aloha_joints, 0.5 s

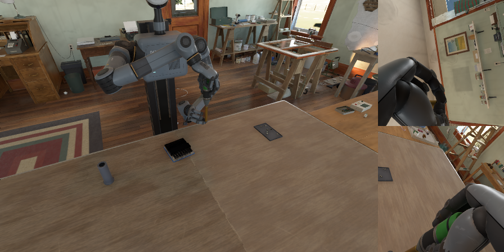R joints 72 39 -51 117 61 -82 47, 515 78 347, 0 2 -100, 77 64 1, 26, tips 17 18 124, 25 60 125, 6 61 124, -14 42 56. L joints 4 25 -54 101 -93 -63 46, 515 75 176, 81 59 -7, -53 66 -53, 0, tips 17 -39 107, 24 -51 109, 6 -44 67, -13 -41 60. Torso joints 648. Base. Camera 1181 -288 722, -74 30 -60, 38 92 -2
[0.079, 0.443, -0.938, 1.765, -1.628, -1.096, 0.795, 0.00, 0.017, -0.039, 0.107, 0.024, -0.051, 0.109, 0.006, -0.044, 0.067, -0.013, -0.041, 0.060, 1.259, 0.678, -0.893, 2.049, 1.071, -1.433, 0.824, 0.27, 0.017, 0.018, 0.124, 0.025, 0.060, 0.125, 0.006, 0.061, 0.124, -0.014, 0.042, 0.056, 0.648, 0.000, 0.000, 0.000]

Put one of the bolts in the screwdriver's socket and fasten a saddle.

[0.082, 0.441, -0.948, 1.720, -1.647, -1.108, 0.840, 0.00, 0.018, -0.040, 0.106, 0.024, -0.049, 0.107, 0.006, -0.044, 0.070, -0.013, -0.041, 0.062, 1.260, 0.678, -0.892, 2.050, 1.072, -1.435, 0.824, 0.12, 0.019, 0.047, 0.116, 0.025, 0.047, 0.120, 0.006, 0.045, 0.116, -0.013, 0.042, 0.056, 0.648, 0.000, 0.000, 0.000]
